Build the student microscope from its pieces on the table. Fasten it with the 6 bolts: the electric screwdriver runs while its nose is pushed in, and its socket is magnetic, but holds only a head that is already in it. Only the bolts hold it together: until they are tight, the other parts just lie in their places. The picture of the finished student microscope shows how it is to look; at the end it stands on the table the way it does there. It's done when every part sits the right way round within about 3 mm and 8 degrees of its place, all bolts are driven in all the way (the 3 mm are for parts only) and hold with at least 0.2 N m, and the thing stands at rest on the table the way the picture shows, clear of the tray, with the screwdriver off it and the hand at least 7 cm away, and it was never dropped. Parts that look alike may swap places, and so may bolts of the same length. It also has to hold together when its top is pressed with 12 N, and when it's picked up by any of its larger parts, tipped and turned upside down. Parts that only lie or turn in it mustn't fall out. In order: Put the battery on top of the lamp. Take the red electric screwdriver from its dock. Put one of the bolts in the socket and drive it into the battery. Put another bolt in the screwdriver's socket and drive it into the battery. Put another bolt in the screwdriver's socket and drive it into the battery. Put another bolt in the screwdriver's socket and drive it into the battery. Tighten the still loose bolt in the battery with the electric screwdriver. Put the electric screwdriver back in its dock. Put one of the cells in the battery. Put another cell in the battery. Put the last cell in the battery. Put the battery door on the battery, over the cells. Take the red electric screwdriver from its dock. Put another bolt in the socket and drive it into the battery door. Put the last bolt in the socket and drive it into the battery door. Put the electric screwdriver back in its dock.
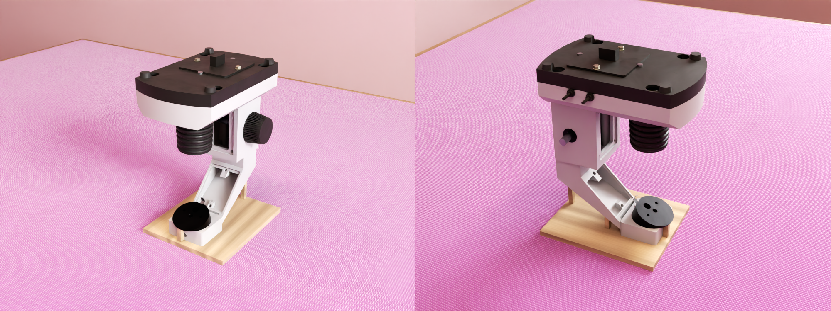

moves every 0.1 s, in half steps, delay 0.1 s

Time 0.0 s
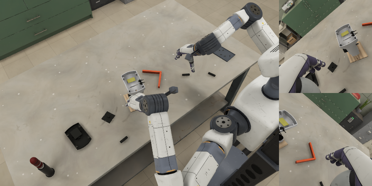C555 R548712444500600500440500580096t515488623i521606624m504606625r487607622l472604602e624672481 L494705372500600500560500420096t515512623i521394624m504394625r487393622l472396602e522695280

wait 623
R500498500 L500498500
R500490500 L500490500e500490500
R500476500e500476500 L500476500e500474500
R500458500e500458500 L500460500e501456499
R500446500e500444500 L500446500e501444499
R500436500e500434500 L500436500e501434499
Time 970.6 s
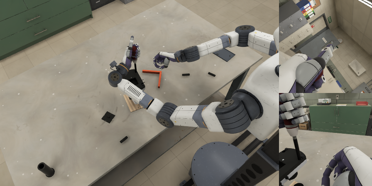C555 R512738462440575473443483580000t518541606i519552607m506544568r490542560l479540555e632708486 L497698462595482527530516406000t569407579i522462576m505467569r489471562l471457573e524736383

L499496501
L497492500
L497490500
L499482499
L501472499
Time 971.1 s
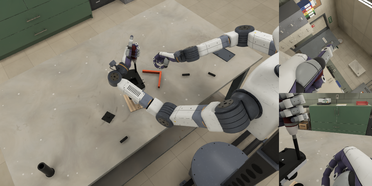C555 R511738462440575473443484580000t518541606i519552607m506544568r490542560l479540555e632708486 L496697462594480527530514406000t569407579i522462576m505467569r489471562l471458573e524736383

L504464498
L503470500
L500472503
L499480501
hold
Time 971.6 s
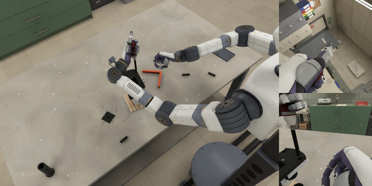C555 R511738462440575473443484580000t518541606i519552607m506544568r490542560l479540555e632708486 L496690462594480527530515406000t569407579i522462576m505467569r489471562l471458573e522734384

hold
hold
hold
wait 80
R500498500 L500498500
R500488500501498493500e492472506 L500484500
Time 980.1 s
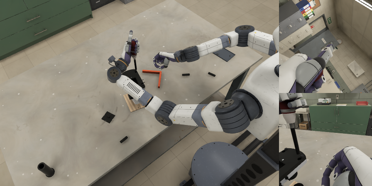C555 R511738462440575473443484580000t518541606i519552607m506544568r490542560l479540555e632708486 L496690462594480527530515406000t569407579i522462576m505467569r489471562l471458573e522734384

R497474500503496484500 L500470500
R494464500507494474500 L501460499
R494464497508492467500 L501462499
R496470499507492468500 L501472499
R497480497504492474500
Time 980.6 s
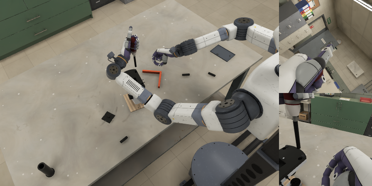C555 R511732462457587474436492577000t518541606i519552607m506544568r490542560l479540555e625694487 L496682462594481527530515406000t569407579i522462576m505467569r489471562l471458573e521731385

R500492500501494484500
R500496500
hold
hold
hold
hold
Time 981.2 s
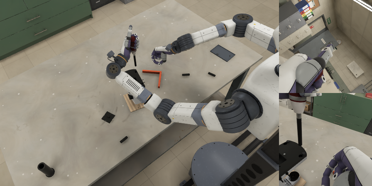C555 R511731462464589473434496575000t518541606i519552607m506544568r490542560l479540555e623691487 L496682462594480527530515406000t569407579i522462576m505467569r489471562l471458573e521731385

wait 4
B500504500
B500513500
B500527500
B500541500
B499553500
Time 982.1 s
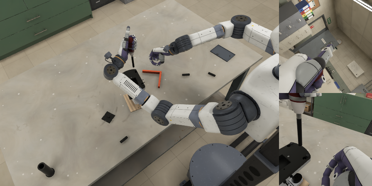C555 R504730457464589473434496575000t518541606i519552607m506544568r490542560l479540555e616691481 L490682457594481527530515406000t569407579i522462576m505467569r489471562l471458573e513731380

B499561501
B500565501
B500567500
B500564500
B500560500
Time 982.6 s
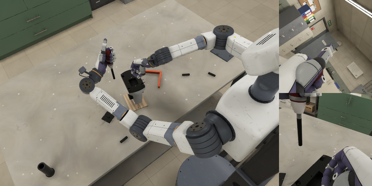C555 R477731437464589473434496575000t518541606i519552607m506544568r490542560l479540555e589691462 L462682436594480527530515406000t569407579i522462576m505467569r489471562l471458573e487731360

B500552500
R503498500 B500542500
B500528500
B500514500
hold
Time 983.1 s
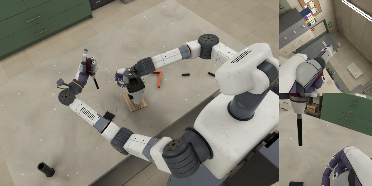C555 R461731425464590473434496575000t518541606i519552607m506544568r490542560l479540555e574691450 L446683424594480527530515406000t569407579i522462576m505467569r489471562l471458573e472731348

hold
hold
hold
hold
hold
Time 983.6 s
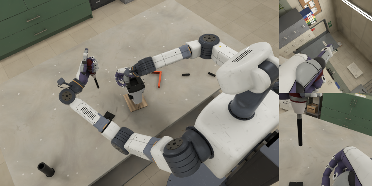C555 R462731425464589473434496575000t518541606i519552607m506544568r490542560l479540555e574691450 L448682425594480527530515406000t569407579i522462576m505467569r489471562l471458573e472731349

hold
hold
hold
hold
hold
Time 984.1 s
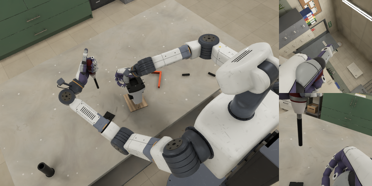C555 R462731425464589473434496575000t518541606i519552607m506544568r490542560l479540555e574691450 L447682425594480527530515406000t569407579i522462576m505467569r489471562l471458573e472731348

hold
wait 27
R504498501501500499500 L500498497500496500500
R519494506501498493500 L498500493500486500500
R536488514502496489500r500499501 L489502482499474501500
R561484522502496486500t500499500i500501500m500500502r500500502l500500502 L471508463500458503500
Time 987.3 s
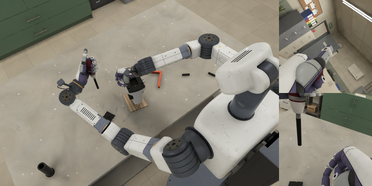C555 R464730426467590473433498575000t518541606i519552607m506544568r490542560l479540555e576689452 L447683425593480532535514408000t569407579i522462576m505467569r489471562l471458573e474734346

R579484528503496484500t500495500i499505500r499500503l500499504 L452514443500448503500
R593486538503496484500t500493501i499507501m500500502r499501503l500499504e571472535 L434520424500444500500
R598486540503496484500t500492501i499508501m500500502r500500502l500499503 L425518416500448500500
R603488541502496486500m500500502r500500502 L421518415500454500500
R606488541502496486500t500494501i499505500m500500502 L419520416501458501500r499498495
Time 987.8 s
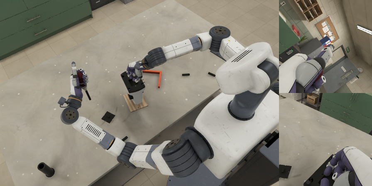C555 R485727434479594475431504572003t518534607i518560608m506544570r490542564l479539559e593684459 L432686411572481567569515429000t569407579i522462576m505467569r489471562l471458573e479744332

R604488543502496489500t500496500m500500502r500499501e593478522 L416520417500460500500
R601486543502496489500t500495501i500504500m500500502r500499501 L415522415500462500500e502514462
R600488542502496489500t500497499m500500502 L418524415499464501500
R601488540501496487500t500496500i500504500 L422524416499466501500
R604490540501498487500m500500501 L423528415500466500500
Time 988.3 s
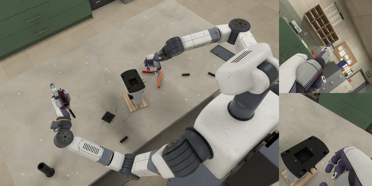C555 R510724444488596476430509571012t517528607i518566608m506544573r490541566l479539559e615679463 L411692391547481586588515455000t569407579i522462576m505467569r489471562l471458573e479748322

R607488543502498489500t499496500i499504500 L421528415500466500500
R607488543502496489500 L418528415500464500500
R607490543502496489500t499495500i499505500 L416526417499464501500
R603490541502496489500 L421526421499464501500
R603492541502498486500t500496500i500504500e588486474 L422528422500462500500
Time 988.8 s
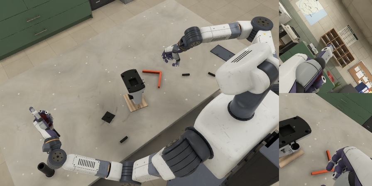C555 R535721454497597478429514569021t517522607i517572608m506544574r490541566l479539559e639677459 L390699371521481596597515482000t569407579i522462576m505467569r489471562l471458573e478748316

R604492540502496486500i500502499 L424532423500458500500
R603492539503496484500 L425532422500456500500
R597494539503496484500 L427534423500452500500l500500498
R584494535503496481500 L430536429500450500500
R559496527503496481500 L445538445499452499500
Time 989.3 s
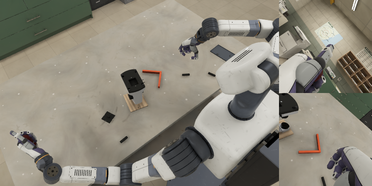C555 R560720463509598480429521568025t517519607i517575607m506544574r490541566l479539559e657675452 L371706352486480597597516517000t569407579i522462576m505467569r489471562l471458573e479747316

R538498515502496483500 L461538462499462499500
L481536483500478500500
R506500503501498496500 L491536495500490500500
L499536501
L501536501
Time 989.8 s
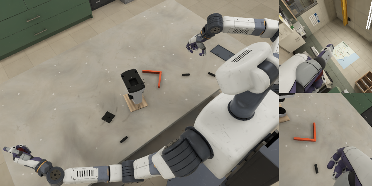C555 R567719466519597482430526566025t517519607i517575607m506544574r490541566l479539559e658675452 L363716345465480592591516538000t569407579i522462576m505467569r489471562l471458573e481748320

L501538501499500499500
L500542500
L500552500
L500560500
L501566501
